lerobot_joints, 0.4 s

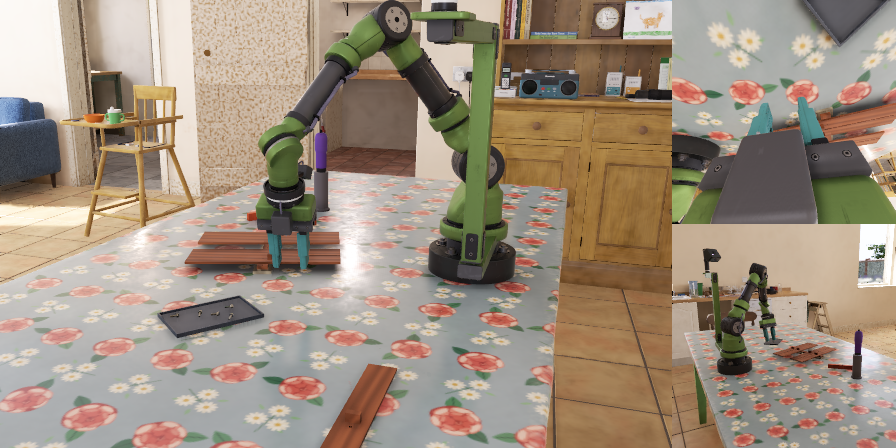R joints -21 32 33 108 -54 71 -49, 285 243 65, 6 -27 -96, 98 21 0, 39. Camera -163 1224 426, 33 -90 -27, -94 -35 0
{"j1.pos": -21.4, "j2.pos": 32.1, "j3.pos": 33.2, "j4.pos": 107.6, "j5.pos": -53.8, "j6.pos": 71.3, "j7.pos": -48.8, "grip.pos": 41}

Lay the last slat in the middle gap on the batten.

{"j1.pos": -32.1, "j2.pos": 34.6, "j3.pos": 38.9, "j4.pos": 107.9, "j5.pos": -65.5, "j6.pos": 70.7, "j7.pos": -63.1, "grip.pos": 38}
